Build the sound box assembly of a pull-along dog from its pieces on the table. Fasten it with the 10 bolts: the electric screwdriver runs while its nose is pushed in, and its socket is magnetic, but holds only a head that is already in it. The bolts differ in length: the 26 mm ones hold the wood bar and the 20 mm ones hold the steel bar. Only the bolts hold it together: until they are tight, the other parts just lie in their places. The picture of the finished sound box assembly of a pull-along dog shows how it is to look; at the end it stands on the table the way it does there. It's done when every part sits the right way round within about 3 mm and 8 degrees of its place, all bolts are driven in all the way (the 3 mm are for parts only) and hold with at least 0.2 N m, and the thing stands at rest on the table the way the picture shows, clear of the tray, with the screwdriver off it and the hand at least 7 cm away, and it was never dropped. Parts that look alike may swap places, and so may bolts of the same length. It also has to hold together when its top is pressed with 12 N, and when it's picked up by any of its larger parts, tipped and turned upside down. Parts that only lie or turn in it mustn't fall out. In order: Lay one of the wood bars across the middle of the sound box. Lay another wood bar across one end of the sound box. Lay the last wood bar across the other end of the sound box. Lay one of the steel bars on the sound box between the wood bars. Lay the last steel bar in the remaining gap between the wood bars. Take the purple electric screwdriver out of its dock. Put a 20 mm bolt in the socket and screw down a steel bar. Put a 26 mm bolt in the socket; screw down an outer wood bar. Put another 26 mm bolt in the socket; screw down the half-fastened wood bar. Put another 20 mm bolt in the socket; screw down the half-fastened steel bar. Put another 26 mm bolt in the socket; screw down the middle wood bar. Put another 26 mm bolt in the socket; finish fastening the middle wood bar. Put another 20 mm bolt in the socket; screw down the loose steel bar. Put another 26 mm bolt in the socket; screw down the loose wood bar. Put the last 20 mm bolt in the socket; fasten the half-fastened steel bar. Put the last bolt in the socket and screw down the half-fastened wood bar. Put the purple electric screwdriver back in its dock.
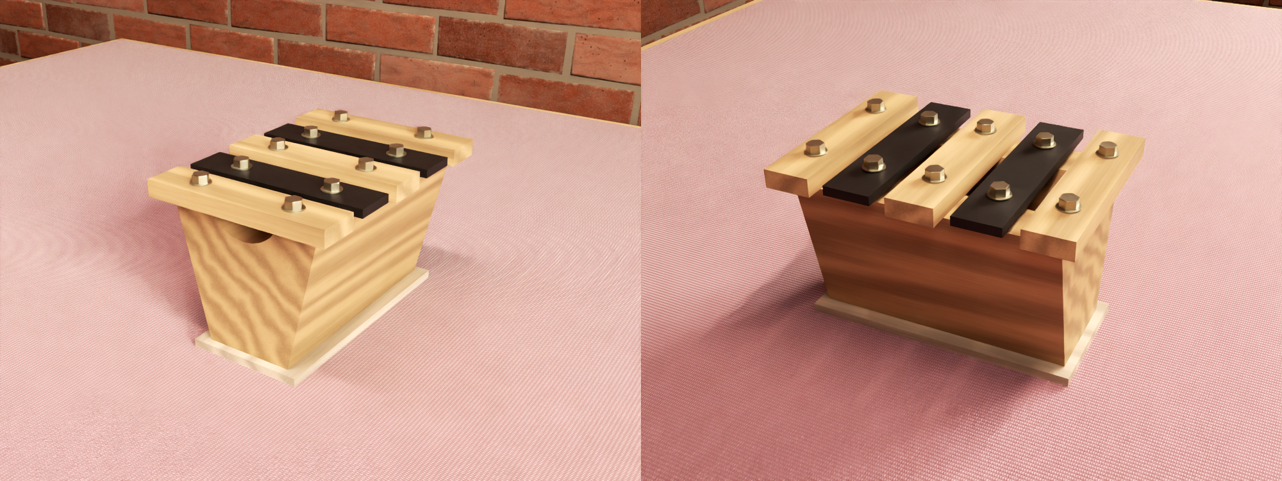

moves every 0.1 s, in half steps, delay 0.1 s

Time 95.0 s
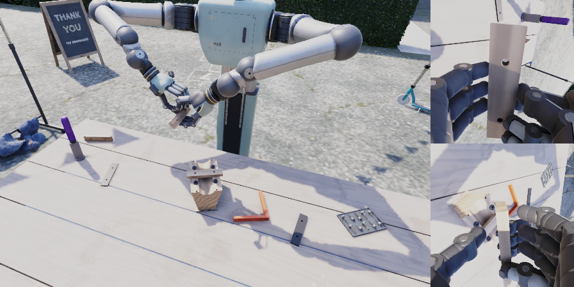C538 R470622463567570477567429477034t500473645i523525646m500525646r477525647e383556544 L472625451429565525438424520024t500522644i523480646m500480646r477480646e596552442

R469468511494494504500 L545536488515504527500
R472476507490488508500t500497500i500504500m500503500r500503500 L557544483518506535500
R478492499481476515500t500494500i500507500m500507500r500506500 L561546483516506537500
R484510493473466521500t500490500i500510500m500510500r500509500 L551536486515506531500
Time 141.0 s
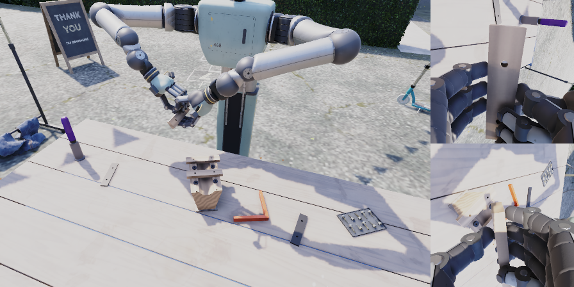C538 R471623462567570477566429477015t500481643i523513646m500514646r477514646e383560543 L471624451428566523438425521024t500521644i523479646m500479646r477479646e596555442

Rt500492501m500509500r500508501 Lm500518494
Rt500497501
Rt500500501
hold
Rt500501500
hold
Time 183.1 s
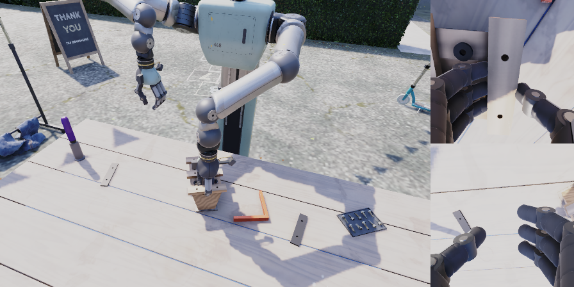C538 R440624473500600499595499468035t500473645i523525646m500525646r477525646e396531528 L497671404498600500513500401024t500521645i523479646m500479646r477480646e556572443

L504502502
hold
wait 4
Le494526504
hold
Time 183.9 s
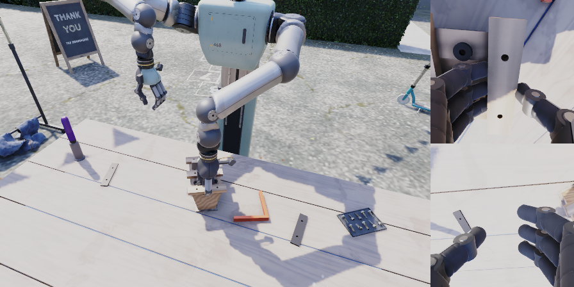C538 R440624473500600499595499468035t500473645i523525646m500525646r477525646e396531528 L497671404498600500513500401024t500521645i523479646m500479646r477480646e556572443

hold
hold
hold
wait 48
L502500502504500500500
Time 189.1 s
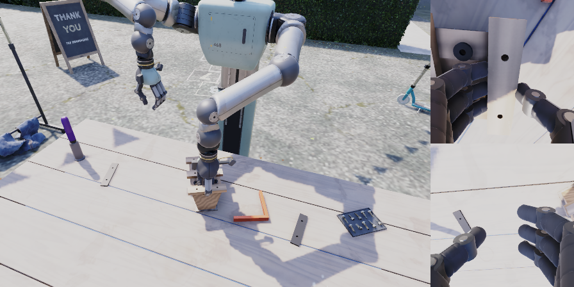C538 R440624473500600499595499468035t500473645i523525646m500525646r477525646e396531528 L497671404498600500513500401024t500521645i523479646m500479646r477480646e556575444

L502498502508500500500
L502498502510500500500
L502498502508500500500
L502500502504500500500
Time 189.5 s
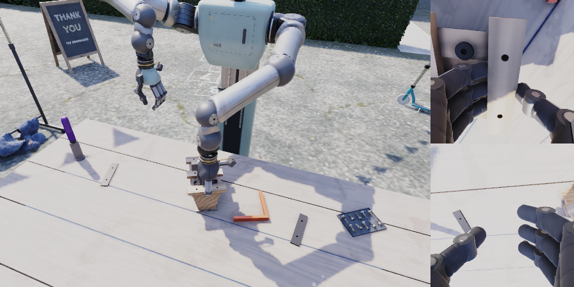C538 R440624473500600499595499468035t500473645i523525646m500525646r477525646e396531528 L497671404497600506513506401024t500521645i523479646m500479646r477479646e553576445

hold
L502502504
hold
hold
L502502502
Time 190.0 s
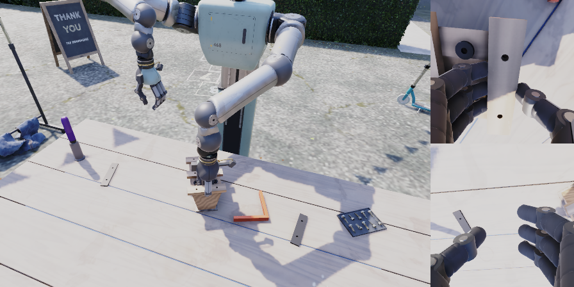C538 R440623473500600499595499468035t500473645i523525646m500525646r477525646e396531528 L497671404497600507513507401024t500521645i523479646m500479646r477480646e551576445

L502500500
L504502500
L506502502
L506500504
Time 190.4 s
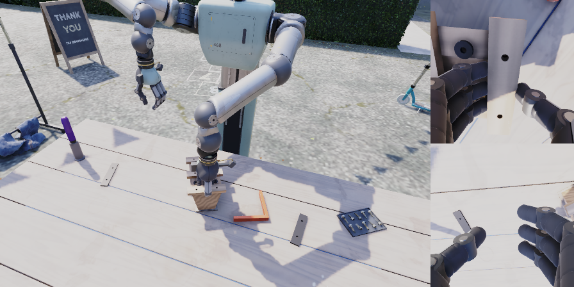C538 R440624473500600499595499468035t500473645i523525646m500525646r477525646e396531528 L497671404497600507513507401024t500521645i523479646m500479646r477479646e551576445

hold
L504502502
hold
hold
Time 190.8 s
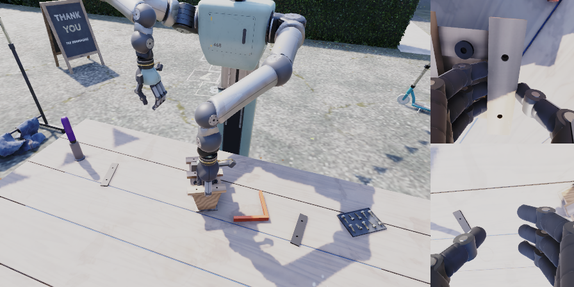C538 R440624473500600499595499468035t500473645i523525646m500525646r477525646e396531528 L497671404497600507513507401024t500521645i523479646m500479646r477479646e551576445

hold
hold
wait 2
Le494518504
hold
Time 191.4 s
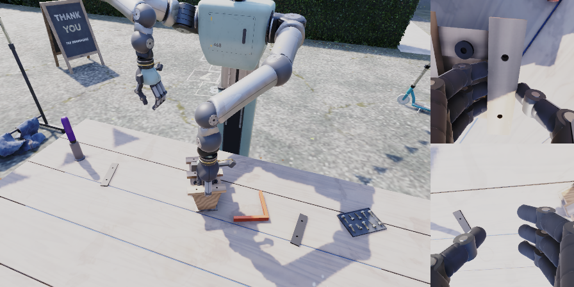C538 R440624473500600499595499467035t500473645i523525646m500525646r477525646e396531528 L497671404497600507513507401024t500521645i523479646m500479646r477479646e551576445

hold
hold
hold
hold
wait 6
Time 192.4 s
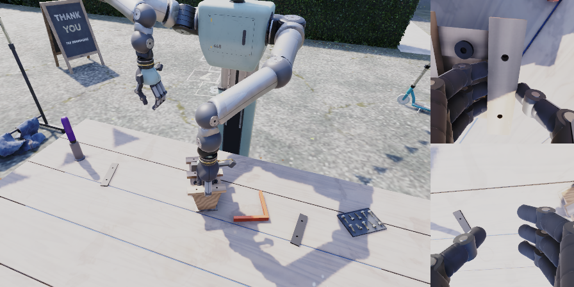C538 R440624473500600499595499468035t500473645i523525646m500525646r477525646e396532529 L497671404497600507513507401024t500521645i523479646m500479646r477479646e552578445

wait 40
Lt500475489i500514495m500516494r500515495
Lt500490497i500506499m500506499r500506499
Lt500501500i500499500m500499500r500500501
Lr500499500
L504502504m500499500
Lt500500499i500499500m500499500r500498500
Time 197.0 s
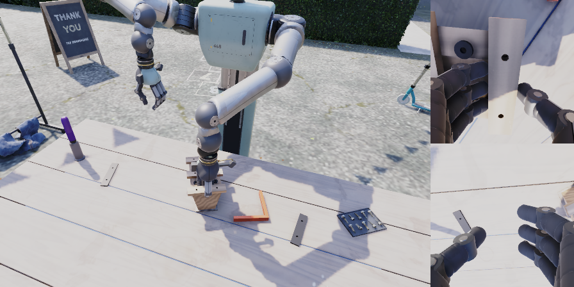C538 R440624473500600499595499468035t500473645i523525646m500525646r477525646e396532529 L497671404497600507513507401028t500524645i523477646m500478646r477479646e552578445

Lt500502500i500497500m500497500r500496501
Lt500506500i500493500m500494500r500492501
Lt500509500i500493500m500493500r500489501
Lt500507500m500495500r500488500
Lt500503500i500498500r500489500
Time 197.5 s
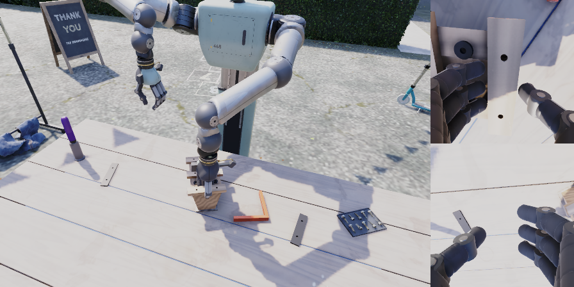C538 R440624473500600499595499468035t500473645i523525646m500525646r477525646e396532529 L497671404497600507513507401038t500529645i523472646m500473646r477475646e552578445

Lr500492500
hold
Lr500496501
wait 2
Lr500497502
hold
L504498502r500498502
L504496502
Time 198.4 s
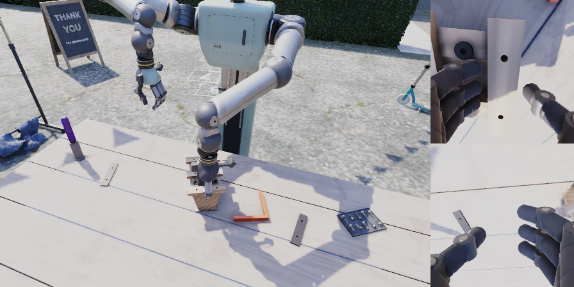C538 R440624473500600499595499468035t500473645i523525646m500525646r477525646e396532529 L497671404497600507513507401044t500532645i523470646m500470647r477468646e552578445

L504494502e492488502
L504484502
L506472504498500500500t500501500i500498500m500498500r500497500
L516464505496500500500t500505500i500495500m500495500r500497499e522466491
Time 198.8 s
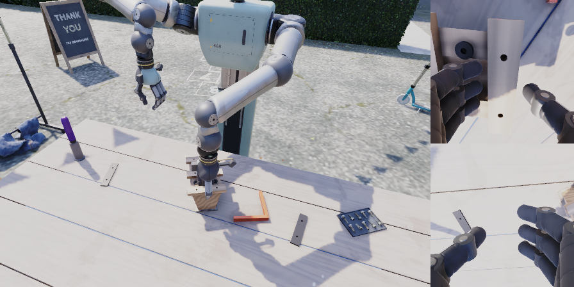C538 R439624473500600499595499467035t500473645i523525646m500525646r477525646e396532529 L497670404497600507513507401044t500532645i523470646m500470647r477467648e552575445

L526456505494500498500t500508500i500492500m500492500r500495499e533450487
L532452505492500498500r500496499e537448488
Re502504496 L534458508492500498500e536456492
L526468503494500498500
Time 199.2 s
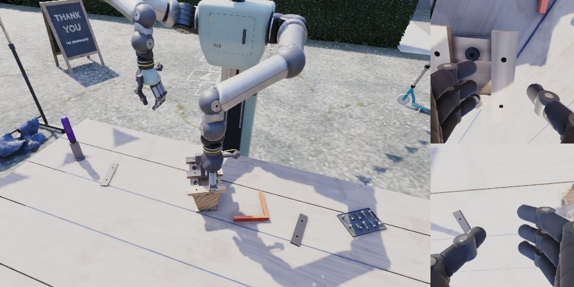C538 R440624473500600500595499467035t500473645i523525646m500525646r477525646e396531528 L501661404499600502513503401056t500537645i523464646m500464647r477463647e560566442

L518484505e506482500
Re502498496 L506488502
Le492496502
Re502508498
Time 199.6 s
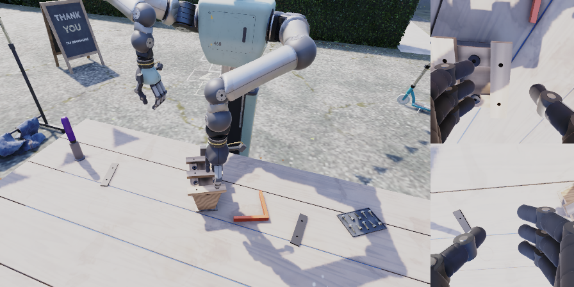C538 R440623473500600499595499468035t500473645i523525646m500525646r477525646e396531528 L505656404500600500513500401059t500539645i523462646m500462646r477462647e565560441

hold
hold
hold
hold
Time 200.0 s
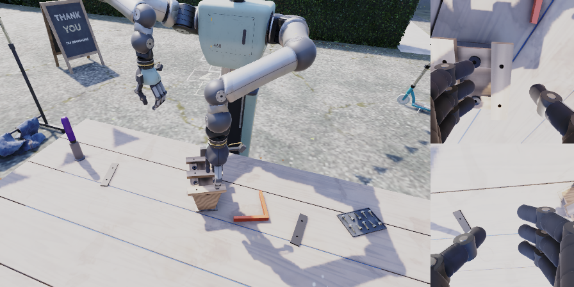C538 R440623473500600499595499468035t500473645i523525646m500525646r477525646e396532529 L505657405500600500513500401059t500539645i523462646m500462646r477462647e565561441

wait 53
Rt500499501i500502501m500501501r500502501
Rt500491503i500515503m500510503r500513502
Rt500474505i500539503m500526504r500542501
Rt500462502i500565489m500540501r500558493
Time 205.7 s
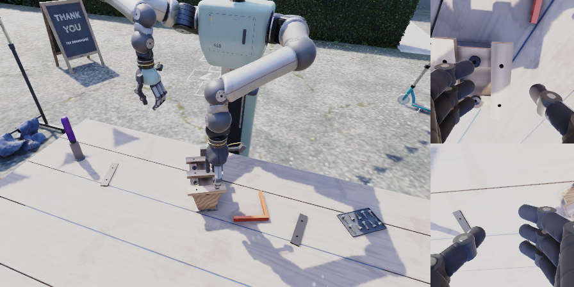C538 R440624473500600499595499468039t500471646i523529648m500528647r477528648e396532529 L505657405500600500513500401059t500539645i523462646m500462646r477462647e565561441

Rt500460497i500556484m500538497r500560481
Rt500471495i500532486r500533486
Ri500513491r500516490
Ri500509493r500508495
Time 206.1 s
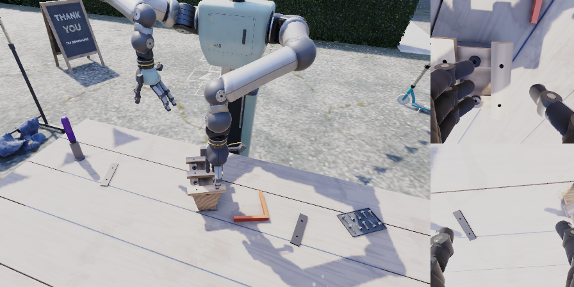C538 R440624473500600499595499468121t500431647i523593637m500570648r477592637e396532529 L505657405500600500513500401059t500539645i523462646m500462646r477462647e565561441

Rt500497499i500507494r500506495
Ri500508493m500501500r500505496
Ri500504496
Rr500504496
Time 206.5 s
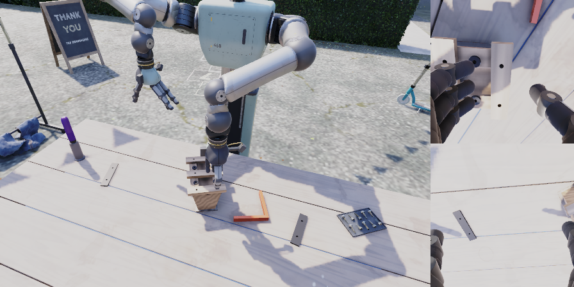C538 R440624473500600499595499468126t500424645i523601630m500574647r477599632e396532529 L505657405500600500513500401059t500539645i523462646m500462646r477462647e565561441

hold
Ri500503497
Rr500502498
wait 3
Rr500503498
hold
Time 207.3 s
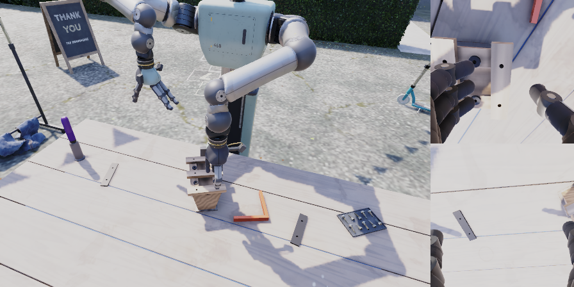C538 R440624473500600499595499468126t500424645i523600631m500574647r477598633e396532529 L505657405500600500513500401059t500539645i523462646m500462646r477462647e565561441

Rr500504496
hold
hold
R502500502t500501500i500502498m500499500
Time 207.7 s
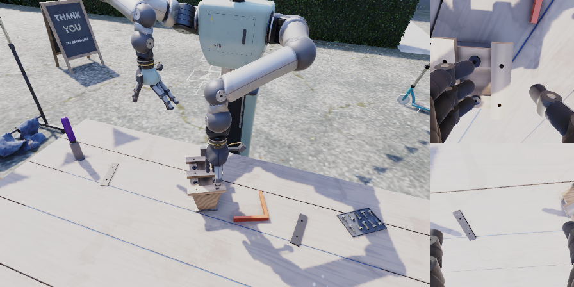C538 R440624473500600499595499468126t500424645i523600631m500574647r477601630e396532529 L505657405500600500513500401059t500539645i523462646m500462646r477462647e565561441

R494510500500498500500t500505500m500495500e502500498
R482524495500496500500t500508500m500492500 Le490494502
R464540490500494500500t500510500i500503497m500490500e492518498
R448556490500492500500t500510499m500490499
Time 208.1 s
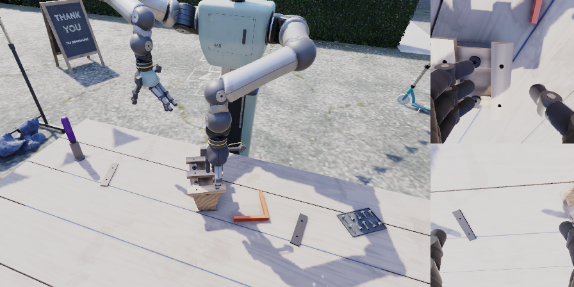C538 R438626472500600500595500469122t500429646i523599632m500569647r477602629e395532528 L505657405500600500513500401059t500539645i523462646m500462646r477462647e565560441

R440568491500490500500t500509499m500490499
R439564487498490500500t500507500m500490500
R438574489500490502500t500506500m500490500
R441578485498490502500t500506500m500489500
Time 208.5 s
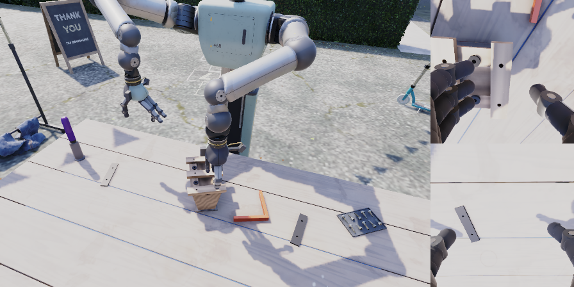C538 R425640469501600500597499476099t500440645i523599632m500556646r477603629e392540529 L505657405500600500513500401059t500539645i523462646m500462646r477462647e565561441

R443578483498490500500t500507500m500489497e490560492
R443574483500490500500t500508499m500488492 Le490496502
R441576483500488502500t500509499m500489488e497558484
R441576481498488502500t500509498m500490487
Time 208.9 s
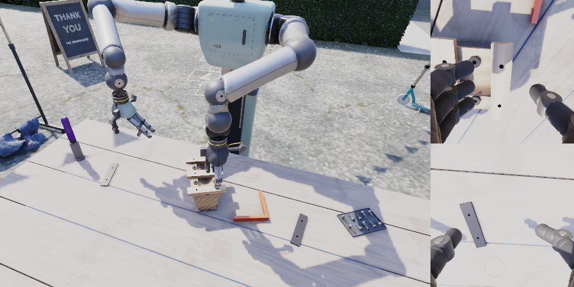C538 R411658466501600501599499483077t500447645i523599632m500541643r477603629e390550527 L505657405500600500513500401059t500539645i523462646m500462646r477462647e565560441

R439580487498490500500t500509495m500491491
R437570485498490500500t500509492m500496496
R446564490500492502500t500509489m500497499e509546478
R458554488498494502500t500509488e509552482 Le490498502
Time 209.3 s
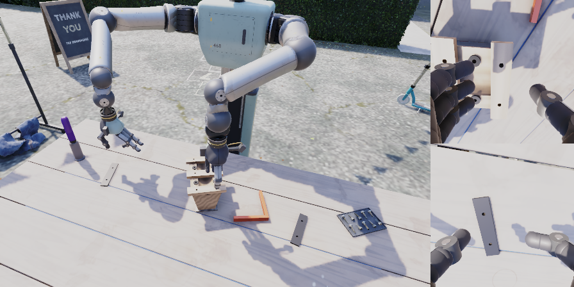C538 R397675462501600501600499492054t500458641i523599632m500530631r477603629e391562524 L505657405500600500513500401059t500539645i523462646m500462646r477462647e565560441

R472536493498496502500t500509491
R484516499t500505501i500503497m500493498r500499502
R496508504500498500500t500508502i500500499m500482492r500496504
Rt500514498i500498502m500474486r500494505
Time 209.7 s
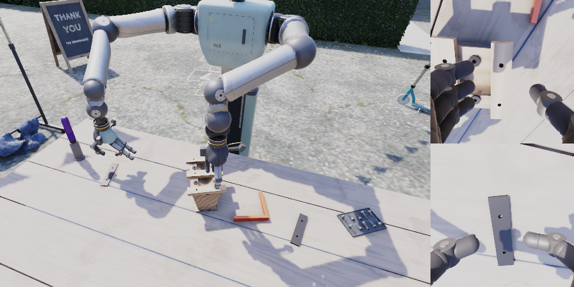C538 R390684460500600500600500495041t500469630i523599633m500527630r477603629e392569522 L505657405500600500513500401059t500539645i523462646m500462646r477462647e565560441

Rt500514493i500495504m500481490r500492506
Rt500499498i500508493m500513507r500504496
Rt500492500i500507494m500522511r500509492
Ri500505496
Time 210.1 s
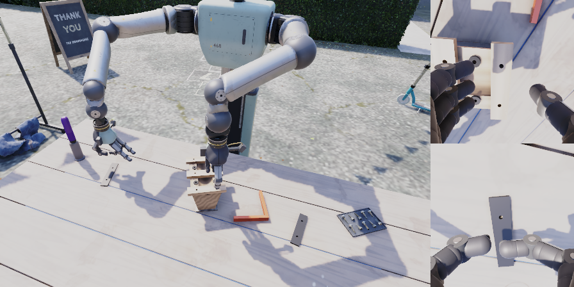C538 R390684460501600500600499496010t500480627i523596635m500508622r477593637e392569522 L505657405500600500513500401059t500539645i523462646m500462646r477462647e565560441

Ri500502498
Rt500497501r500504496
Rt500498501i500501499r500504496
Rt500499500i500503497
